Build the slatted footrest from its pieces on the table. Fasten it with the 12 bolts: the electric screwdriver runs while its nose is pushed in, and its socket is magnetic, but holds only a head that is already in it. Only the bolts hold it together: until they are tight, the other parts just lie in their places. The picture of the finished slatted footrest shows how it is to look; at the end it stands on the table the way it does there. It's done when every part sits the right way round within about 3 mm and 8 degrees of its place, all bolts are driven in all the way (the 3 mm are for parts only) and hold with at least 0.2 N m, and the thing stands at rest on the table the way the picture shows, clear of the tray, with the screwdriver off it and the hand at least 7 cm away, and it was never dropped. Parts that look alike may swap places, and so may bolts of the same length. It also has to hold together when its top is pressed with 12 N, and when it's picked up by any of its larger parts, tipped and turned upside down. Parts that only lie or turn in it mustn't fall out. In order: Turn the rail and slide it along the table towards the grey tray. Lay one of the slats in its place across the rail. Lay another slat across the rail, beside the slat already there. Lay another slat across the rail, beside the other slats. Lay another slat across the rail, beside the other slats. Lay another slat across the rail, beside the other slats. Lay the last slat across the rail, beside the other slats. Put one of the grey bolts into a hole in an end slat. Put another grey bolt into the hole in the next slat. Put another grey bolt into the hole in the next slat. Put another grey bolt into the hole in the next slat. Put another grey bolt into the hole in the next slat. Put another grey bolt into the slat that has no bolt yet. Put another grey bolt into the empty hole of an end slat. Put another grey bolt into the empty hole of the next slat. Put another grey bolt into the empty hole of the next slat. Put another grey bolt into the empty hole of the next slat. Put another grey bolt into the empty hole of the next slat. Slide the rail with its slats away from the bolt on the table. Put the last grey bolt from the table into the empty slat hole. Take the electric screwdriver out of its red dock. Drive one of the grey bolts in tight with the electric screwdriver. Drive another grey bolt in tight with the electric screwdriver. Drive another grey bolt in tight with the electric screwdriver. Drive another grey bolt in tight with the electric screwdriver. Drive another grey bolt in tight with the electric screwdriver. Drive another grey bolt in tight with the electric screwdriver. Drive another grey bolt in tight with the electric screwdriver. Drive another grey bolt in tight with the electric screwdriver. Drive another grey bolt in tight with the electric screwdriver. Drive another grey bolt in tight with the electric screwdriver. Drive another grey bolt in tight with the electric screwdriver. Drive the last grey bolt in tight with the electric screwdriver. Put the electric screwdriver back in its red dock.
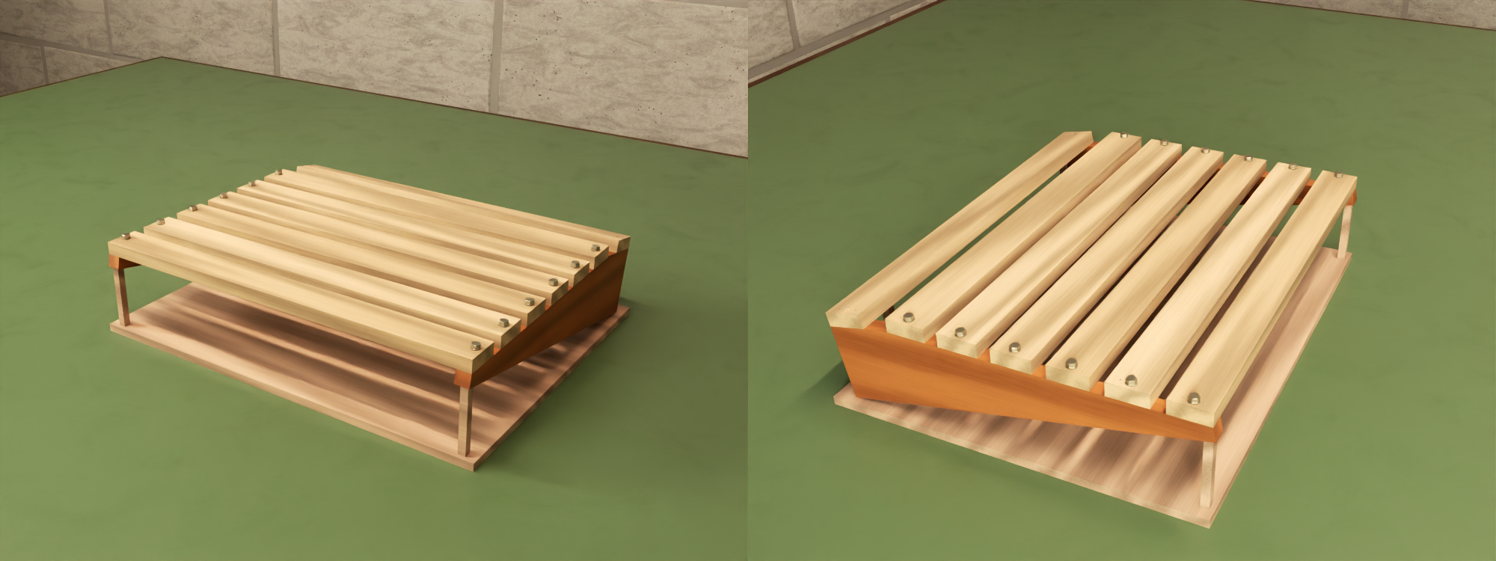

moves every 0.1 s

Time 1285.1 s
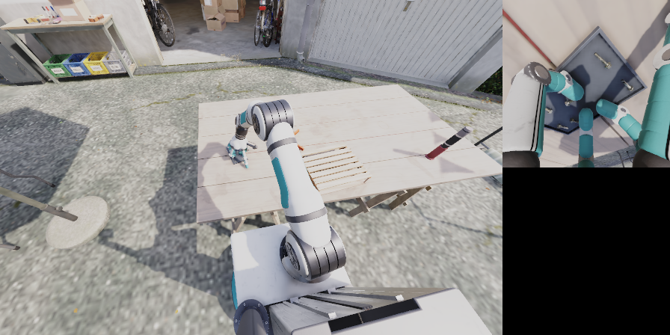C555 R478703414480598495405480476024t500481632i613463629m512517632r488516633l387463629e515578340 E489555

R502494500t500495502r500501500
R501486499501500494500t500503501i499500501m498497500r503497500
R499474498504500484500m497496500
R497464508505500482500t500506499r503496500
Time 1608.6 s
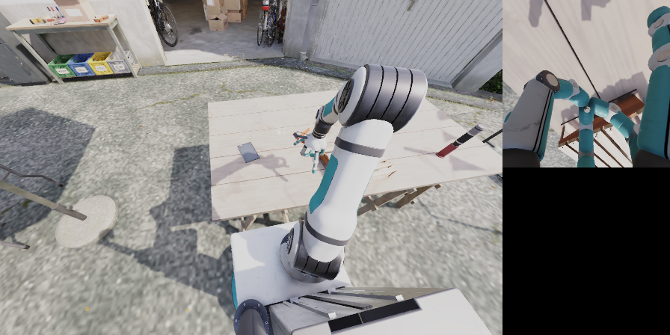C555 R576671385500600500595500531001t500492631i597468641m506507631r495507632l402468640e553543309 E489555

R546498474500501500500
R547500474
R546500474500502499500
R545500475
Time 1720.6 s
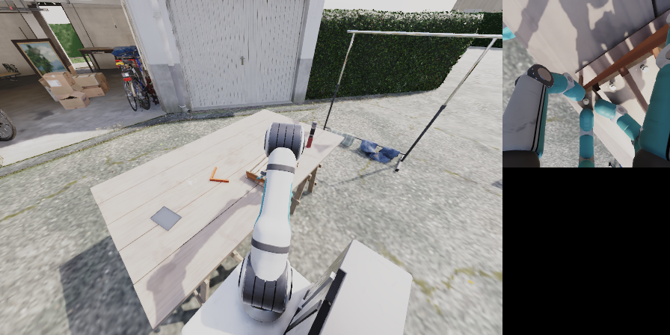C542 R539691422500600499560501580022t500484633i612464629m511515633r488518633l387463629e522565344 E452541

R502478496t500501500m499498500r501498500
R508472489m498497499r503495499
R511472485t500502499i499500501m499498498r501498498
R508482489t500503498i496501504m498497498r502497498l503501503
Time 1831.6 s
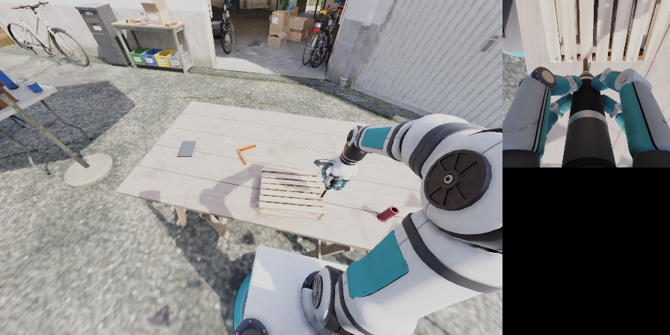C551 R586651346501600504587498549029t500478645i522493645m513519645r487517644l480493645e557533263 E513551

R507497504496500504500t503526483i462518466
R502498506495500501500t503526483
R497498502498500498500t503526483l532510476
R496497496t503526483
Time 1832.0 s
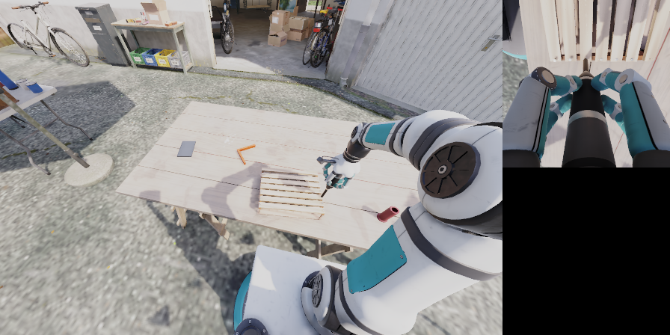C552 R587651347497600500587502549029t500478645i522493645m513519645r487517644l479493645e558534266 E513551

R498497492501500499500t503526483m478465466
R500498491t503526483
R500498490t503526483
R499498492t503526483i462517466
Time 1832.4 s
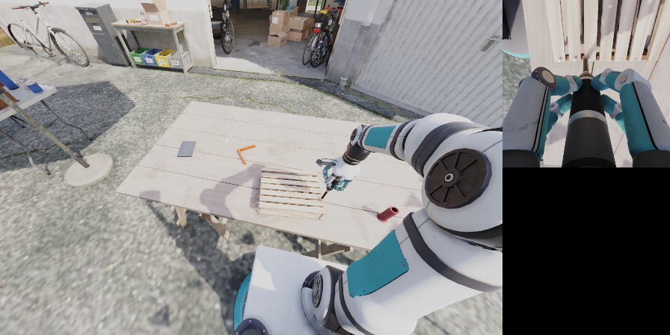C552 R587650344498600501587501549029t500478645i522493645m513519645r487517644l479493645e557533263 E513551

R500498495t503526483
Rt503526483
Rt503526483l531511476
Rt503526483r523471471
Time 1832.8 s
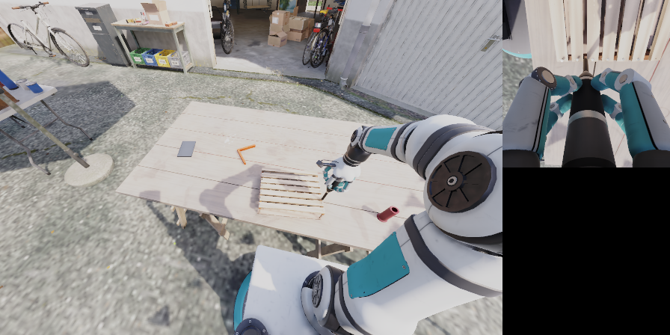C552 R587650343498600501587501549029t500478645i522493645m513519645r487517644l479493645e557533262 E513551

Rt503526483
R500498499t503526483m478466467
Rt503526483
Rt503526483
Rt503526483m478465466
Rt503526483
Rt503526483m478465467
Rt503526483
Rt503526483
Rt503526483
Rt503526483
Rt503526483
R500496498t503526483
R500495496t503526483
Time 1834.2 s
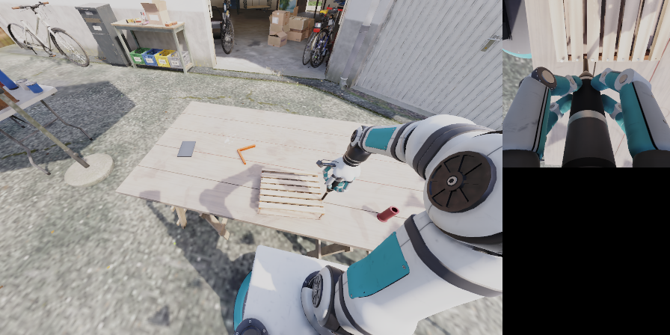C552 R586650343498600501587501549029t500478645i522493645m513519645r487517644l479493645e557533262 E513551

R500494493t503526483i462516467r524471471
R500494490t503526483
R500496489t503526483
R500498490t503526483m478465467
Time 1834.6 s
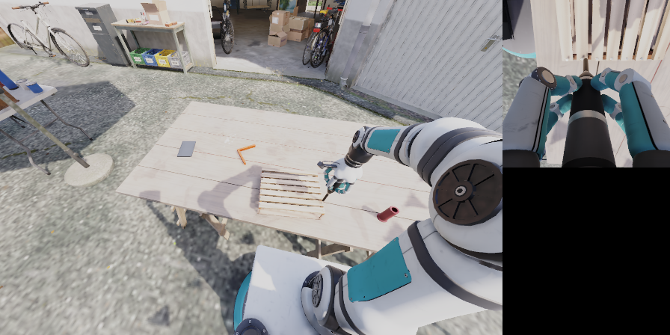C552 R586649340498600501587501549029t500478645i522493645m513519645r487517644l479493645e556532259 E513551

R500499494t503526483
R500499497t503526483
R501499499t503526483
Rt503526483r523471471
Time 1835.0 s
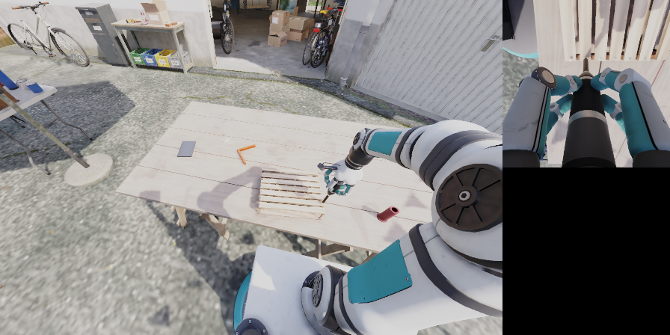C552 R586649339498600501587501549029t500478645i522493645m513519645r487517644l479494645e555532258 E513551

Rt503526483l531511477
Rt503526483
Rt503526483
Rt503526483
Rt503526483
Rt503526483
Rt503526483
Rt503526483
Rt503526483i462517467
Rt503526483
Rt503526483m479465467
Rt503526483
Rt503526483
Rt503526482m478466467
R500499498501500500500t503526482
Rt503526482
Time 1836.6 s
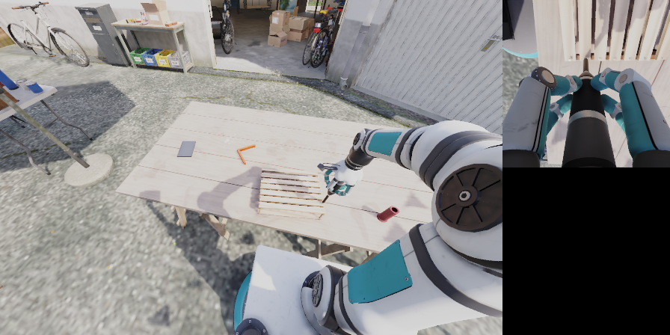C552 R586649338498600502587501549029t500478645i522493645m513519645r487518644l479494645e555532258 E513551

R500500499t503526483l531510477
R501500500t503526483
R500499500t503526483
R499498499t503526483
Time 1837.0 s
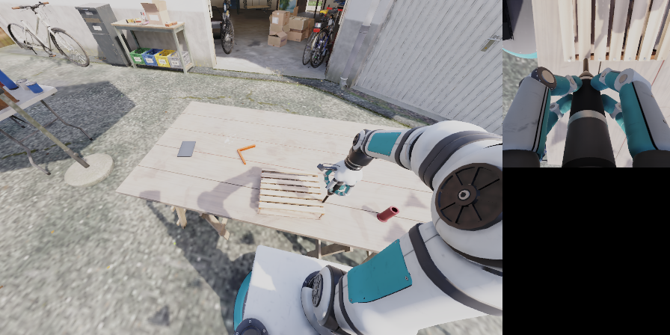C552 R586650339498600502587501549029t500478645i522493645m513519645r487517644l479494645e555532258 E513551

R498498498t503526483
R499498497t503526483
R500499497t503526483
R502499497t503526483
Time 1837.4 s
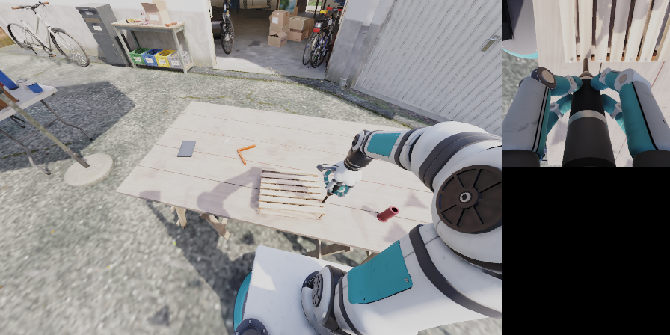C552 R585650338498600502587501549029t500478645i522493645m513519645r487518644l479494645e555532257 E513551

R503498497t503526483
R503498498t503526483
R503498500t503526483i463517468
R502498502t503526483i462517467
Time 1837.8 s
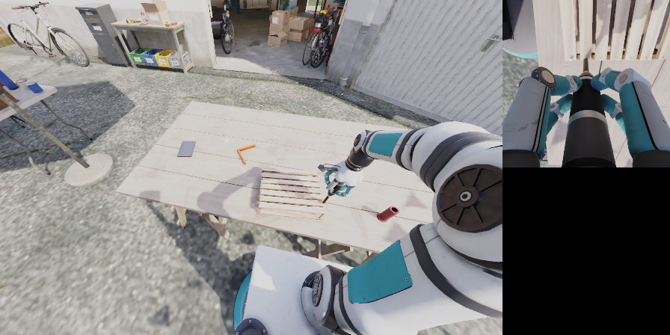C551 R587650338498600502587501549029t500478645i522493645m513519645r487517644l479494645e555532258 E513551

R501499502t503526483
R499499502t503526483
R498499501t503526483
R497499499t503526483
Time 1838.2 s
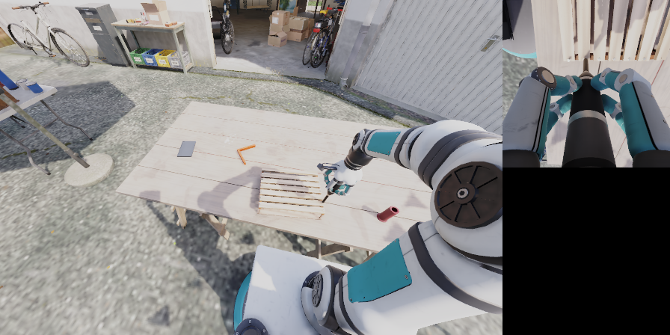C551 R586650339498600502587501549029t500478645i522493645m513519645r487518644l479494645e555532258 E513551

R497499497t503526483
R498499496t503526483
R500499495500500500500t503526483
R502499495t503526483m479466468
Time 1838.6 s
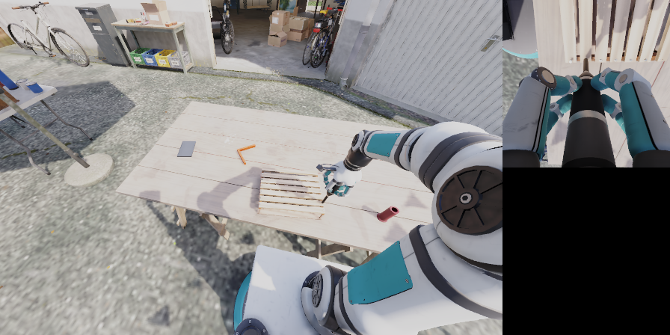C551 R585650338498600502587500549029t500478645i522493645m513519645r487518644l479494645e555532257 E513551

R503499497t503526483
R504499498t503526483
R503499500t503526483i463517468m478465467
R501498501t503526483i463517469r523472472
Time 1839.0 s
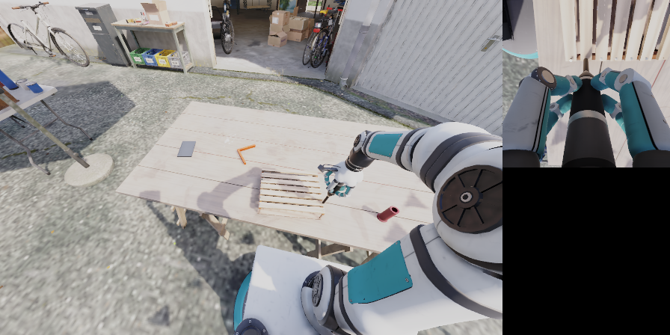C551 R586650338498600502587501549029t500478645i522493645m514518645r487518644l479494645e555532257 E513551

R499499501t503526483i463517468
R500500500t503526483i462517467m479466468
Rt503526483
Rt503526483m478466467
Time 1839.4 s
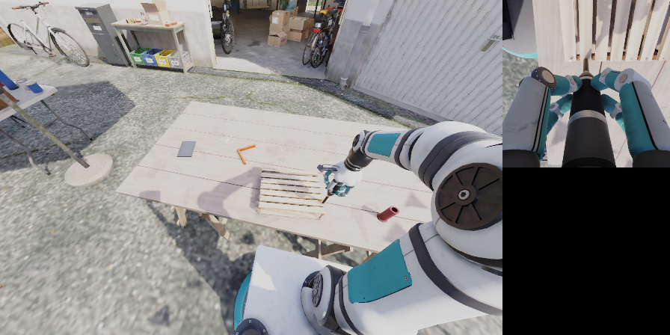C551 R586651338498600502587501549029t500478645i522493645m513519645r487518644l479494645e555532258 E513551

Rt503526483
Rt503526483
Rt503526483
Rt503526483
Rt503526483
R500500499t503526483
R500501499t503526483
R500502498t503526483
R500503498t503526483
R501503499t503526483m479466468
R501503499t503526483
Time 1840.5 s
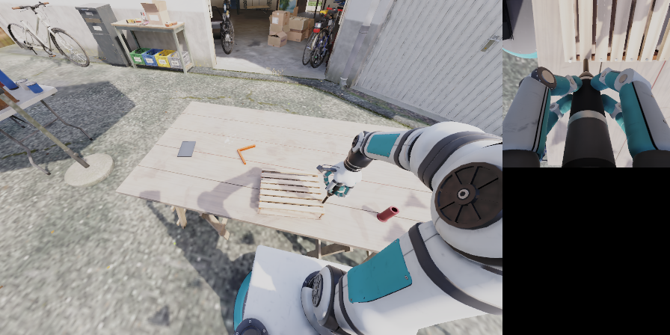C551 R586651338498600502587501549029t500478645i522493645m513519645r487518644l479494645e556532259 E513551

Rt503526483i463517468m478466467
Rt503526483m478465467
R500502499t503526483i462517467
Rt503526483m479466468
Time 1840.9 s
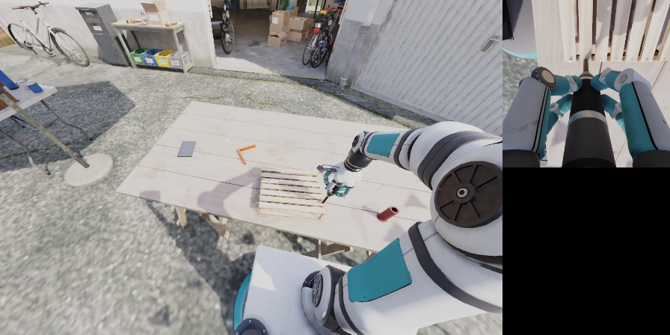C551 R586651338498600502587501549029t500478645i522493645m513518645r487518644l479494645e556532259 E513551

R500503499t503526483
Rt503526483
Rt503526483m478466467
Rt503526483
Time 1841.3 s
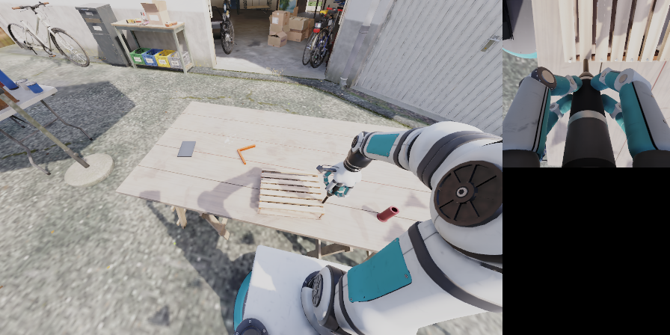C551 R586652338498600502587501549029t500478645i522493645m513519645r487518644l479494645e556532259 E513551

Rt503526483
Rt503526483
R501503499t503526483
Rt503526483
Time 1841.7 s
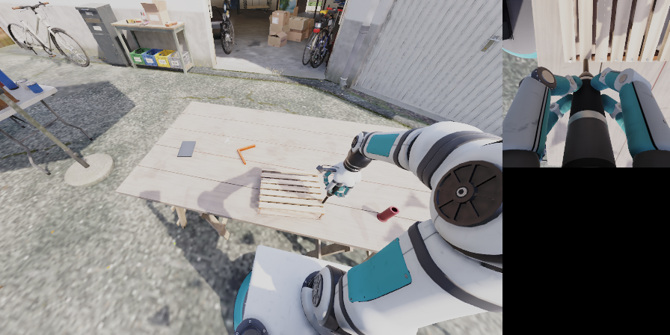C551 R586652338498600502587501549029t500478645i522493645m513519645r487518644l479494645e556532259 E513551

Rt503526483i463517468
R500503499t503526483
Rt503526483i462517467
Rt503526483m479466468r522471472
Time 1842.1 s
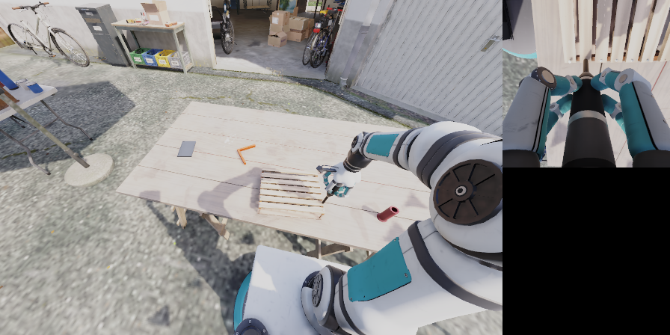C551 R586652339498600502587501549029t500478645i522493645m513519645r487518644l479494645e556532259 E513551

Rt503526483
Rt503526483m479465467
Rt503526483
R500503499t503526483
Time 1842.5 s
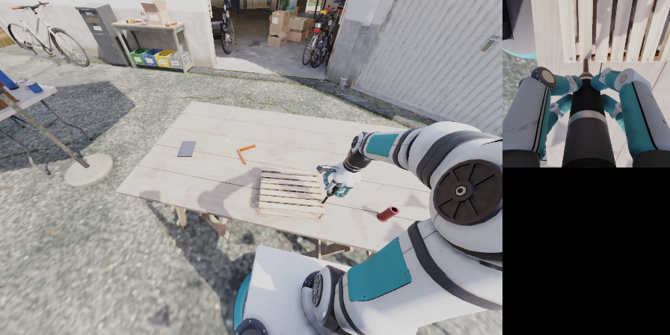C551 R586652339498600502587501549029t500478645i522493645m514518645r487517644l479494645e556532259 E513551

Rt503526483m479466468
R500503499t503526483
Rt503526483m478466467
R500503498t503526483
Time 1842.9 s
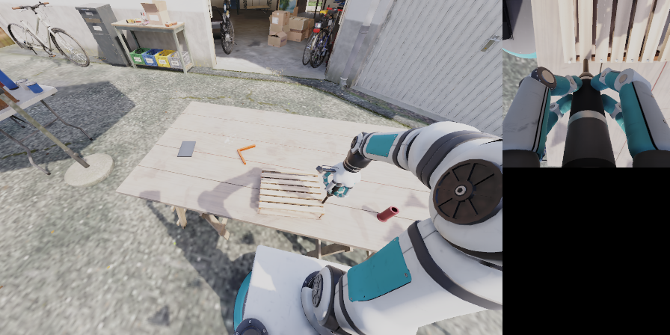C551 R586652339498600502587501549029t500478645i522493645m514518645r487517644l479494645e556532259 E513551

Rt503526483
Rt503526483m479466468
R501503499t503526483
Rt503526483
